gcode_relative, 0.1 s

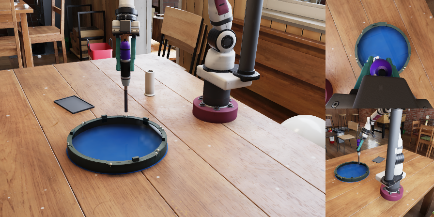R 379 32 243, 19 38 -91, 89 -46 0, 30. Camera 787 1018 585, -44 -80 -41, -88 47 3

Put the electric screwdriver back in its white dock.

G91 G1 X-2.7 Y-22.3 Z2.2 A0.1 B-0.1 C-2.7 S0.0
